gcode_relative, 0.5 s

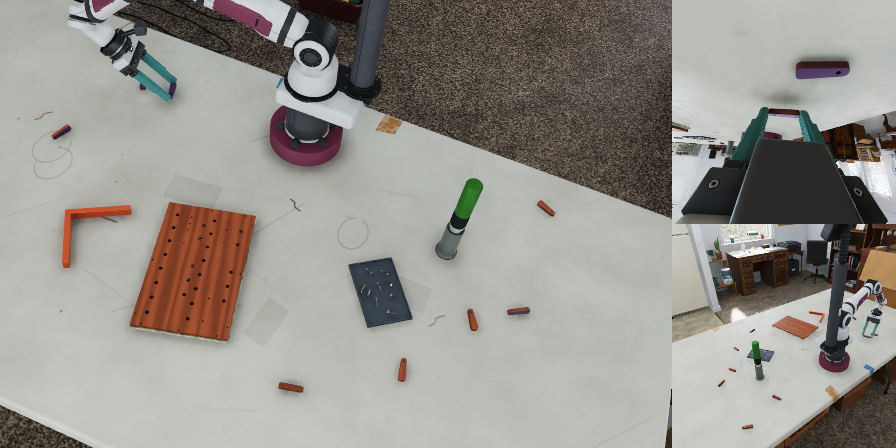R 25 -349 30, -20 66 -72, -96 -27 2, 46. Camera 1062 356 1255, -56 -13 -82, -37 92 11

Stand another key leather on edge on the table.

G91 G1 X38.7 Y1.1 Z32.5 A-22.0 B16.2 C-16.1 S35.7
